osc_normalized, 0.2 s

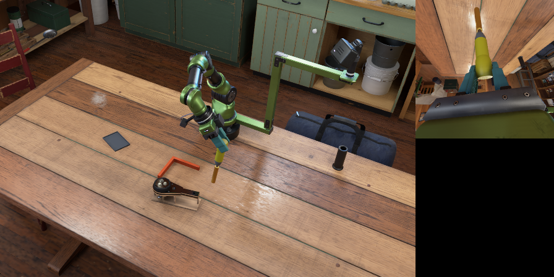R 430 217 332, -19 51 -84, -92 -38 -2, 34. Camera 1486 705 1348, -67 -35 -65, -49 87 3

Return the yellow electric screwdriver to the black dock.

[-0.159, 0.223, 0.005, -0.023, -0.005, 0.121, 0.47]
